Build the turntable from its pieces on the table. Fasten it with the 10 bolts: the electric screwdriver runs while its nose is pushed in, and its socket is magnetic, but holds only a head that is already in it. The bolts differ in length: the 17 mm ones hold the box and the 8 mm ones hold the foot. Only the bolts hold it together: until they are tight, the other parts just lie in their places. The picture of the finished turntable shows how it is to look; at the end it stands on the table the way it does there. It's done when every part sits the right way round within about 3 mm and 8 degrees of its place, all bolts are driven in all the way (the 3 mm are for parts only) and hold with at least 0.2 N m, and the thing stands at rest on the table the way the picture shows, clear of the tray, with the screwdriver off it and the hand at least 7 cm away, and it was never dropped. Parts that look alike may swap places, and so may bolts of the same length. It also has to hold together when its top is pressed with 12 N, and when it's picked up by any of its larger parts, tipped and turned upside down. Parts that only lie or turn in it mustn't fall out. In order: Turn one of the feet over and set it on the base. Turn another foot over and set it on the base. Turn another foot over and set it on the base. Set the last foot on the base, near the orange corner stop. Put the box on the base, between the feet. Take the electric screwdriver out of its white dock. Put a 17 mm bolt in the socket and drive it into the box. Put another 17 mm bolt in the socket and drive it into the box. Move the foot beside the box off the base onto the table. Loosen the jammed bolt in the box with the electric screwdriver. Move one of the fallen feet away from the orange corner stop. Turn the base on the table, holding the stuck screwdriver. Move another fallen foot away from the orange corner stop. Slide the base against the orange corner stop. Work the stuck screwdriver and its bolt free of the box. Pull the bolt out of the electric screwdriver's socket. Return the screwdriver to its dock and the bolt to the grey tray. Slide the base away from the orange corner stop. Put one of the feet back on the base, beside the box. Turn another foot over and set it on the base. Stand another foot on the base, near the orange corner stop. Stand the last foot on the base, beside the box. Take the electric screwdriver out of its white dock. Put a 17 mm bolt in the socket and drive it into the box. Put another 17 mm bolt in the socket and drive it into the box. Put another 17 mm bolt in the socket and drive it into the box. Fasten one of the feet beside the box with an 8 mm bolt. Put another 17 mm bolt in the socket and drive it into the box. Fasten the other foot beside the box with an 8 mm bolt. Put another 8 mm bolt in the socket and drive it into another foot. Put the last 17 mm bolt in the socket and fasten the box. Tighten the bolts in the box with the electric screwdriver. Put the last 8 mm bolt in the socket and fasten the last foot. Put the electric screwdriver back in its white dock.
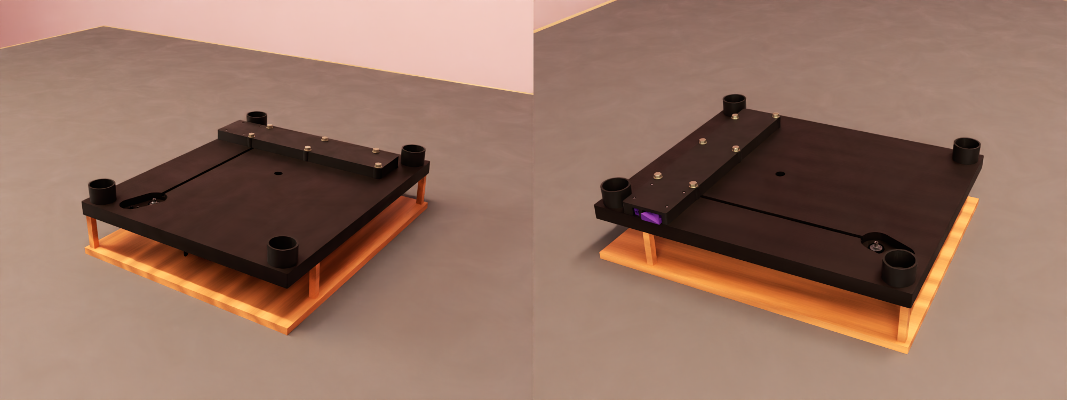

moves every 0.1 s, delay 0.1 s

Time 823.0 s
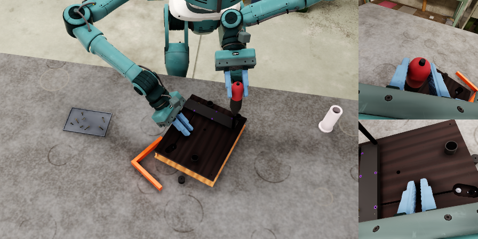C557 R510753401560571463450497414011e422700469 L544705399505543410400506498034e609662469

hold
hold
hold
hold
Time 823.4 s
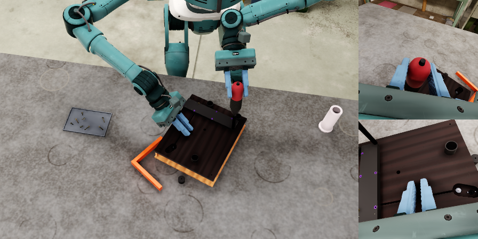C557 R510753401560571463450497414011e422700469 L544705399505543410400506498034e609662469

L499499498
hold
L499498499500500500500
hold
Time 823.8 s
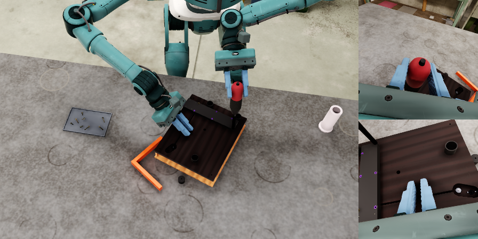C557 R510753401560571463450497414011e422700469 L544705399505543410400507498034e609662468

L500497499
hold
hold
hold
